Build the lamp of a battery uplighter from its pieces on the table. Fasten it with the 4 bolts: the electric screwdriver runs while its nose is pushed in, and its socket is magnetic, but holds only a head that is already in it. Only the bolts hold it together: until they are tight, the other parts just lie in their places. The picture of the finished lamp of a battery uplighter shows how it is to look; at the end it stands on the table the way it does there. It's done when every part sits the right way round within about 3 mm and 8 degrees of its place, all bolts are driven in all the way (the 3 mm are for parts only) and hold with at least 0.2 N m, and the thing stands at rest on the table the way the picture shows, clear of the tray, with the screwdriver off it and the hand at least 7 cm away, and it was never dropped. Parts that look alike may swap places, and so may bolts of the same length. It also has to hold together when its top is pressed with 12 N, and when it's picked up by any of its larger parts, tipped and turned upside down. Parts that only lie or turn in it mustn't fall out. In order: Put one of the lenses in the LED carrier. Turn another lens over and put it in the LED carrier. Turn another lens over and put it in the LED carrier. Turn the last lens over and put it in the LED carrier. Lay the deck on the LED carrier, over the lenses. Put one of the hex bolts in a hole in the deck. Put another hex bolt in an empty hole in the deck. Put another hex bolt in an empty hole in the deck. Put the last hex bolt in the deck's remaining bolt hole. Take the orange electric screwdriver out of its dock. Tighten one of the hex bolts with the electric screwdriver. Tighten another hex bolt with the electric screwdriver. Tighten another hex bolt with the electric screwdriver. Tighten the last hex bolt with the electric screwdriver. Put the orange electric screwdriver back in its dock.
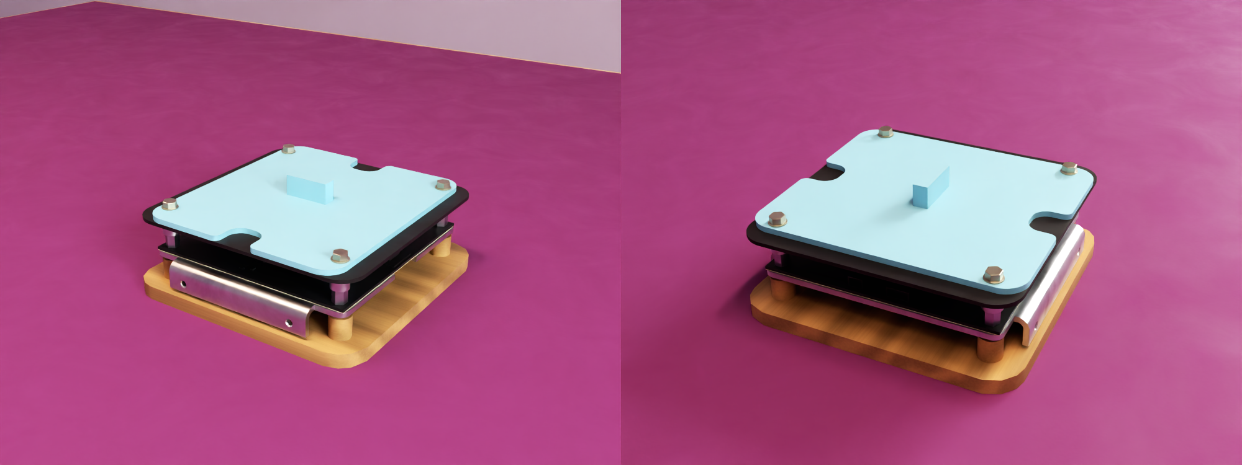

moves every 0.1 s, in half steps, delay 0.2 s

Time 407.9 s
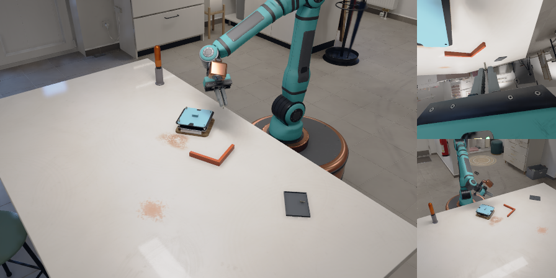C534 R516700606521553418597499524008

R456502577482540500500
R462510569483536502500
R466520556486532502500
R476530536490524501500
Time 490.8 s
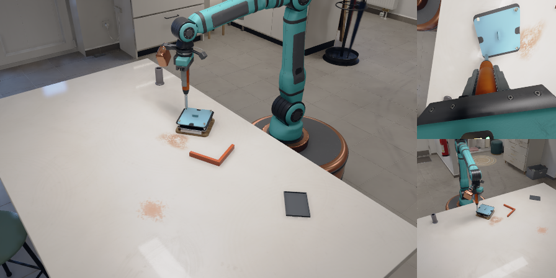C534 R479689630499600498477498403031

hold
hold
hold
hold
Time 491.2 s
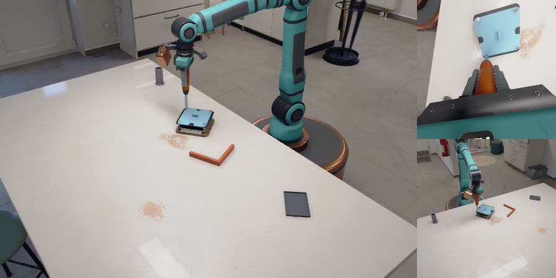C534 R479689630499600498477498403031

hold
hold
hold
hold
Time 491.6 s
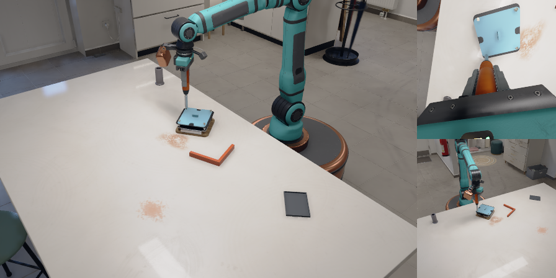C534 R479689630499600498477498403031

hold
hold
R504506502501500502500
R513504502502500509500
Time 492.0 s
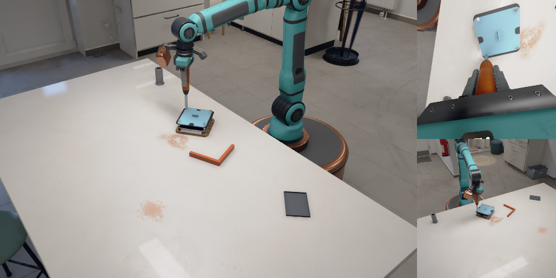C534 R479689630499600498477498403031

R520502502502500514500
R525502502503500519500
R520502504499500517500
R512502514491500508500
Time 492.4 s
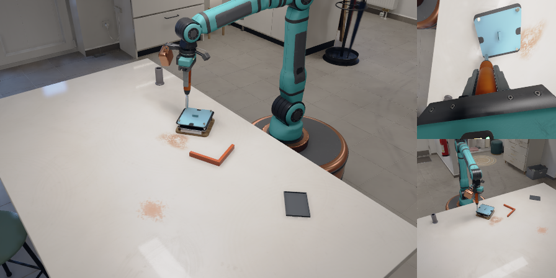C534 R481689630492600499477497403031

R500502521483500496500
R488502523481500487500
R483504520487498482500
R476504512495498478500
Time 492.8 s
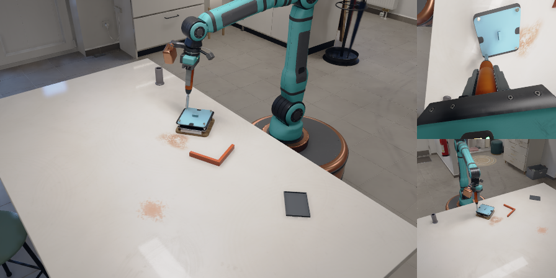C534 R481689633492599489477487403031

R475502505500498479500
R476502497509500479500
R478502490514500483500
R483504483518498487500
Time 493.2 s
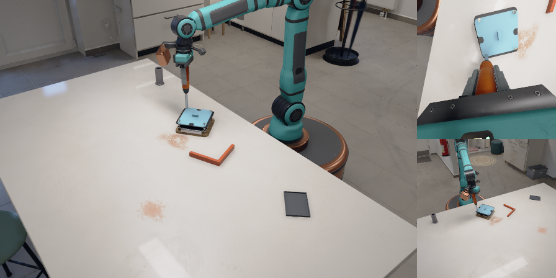C534 R477689634505599487477489403031

R489502478522498495500
R498502476524498500500
R505502475523500509500
R513502478519500516500
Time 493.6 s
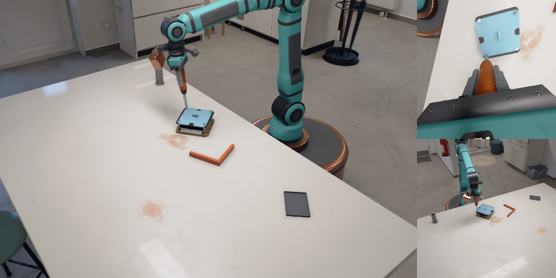C534 R475689630512599500477503403031

R520502483514498520500
R523502490507498523500
R527502498500498524500
R526502506493500522500
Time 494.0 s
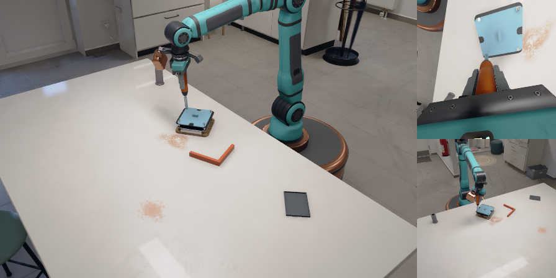C534 R478689627502599511478511403031

R522500513486498517500
R510500521480500504500
R497502521481500493500
R486504515487500485500
